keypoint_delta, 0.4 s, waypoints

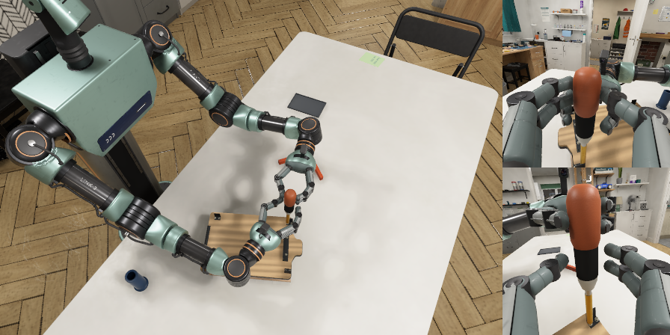R 62 874 443, 62 -2 79, 79 1 -62, 43, tips 0 -31 145, 12 30 146, -12 30 146. L 70 825 454, -32 4 -95, -95 0 32, 27, tips 0 23 144, 12 -21 146, -12 -21 146. Base. Camera 1088, -4 83 56, 100 5 0

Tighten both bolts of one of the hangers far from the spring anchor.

R495496505508500498511501487t500500500i500500500m500500500 L506495498503500501474499507t500468484i500526489m500526490
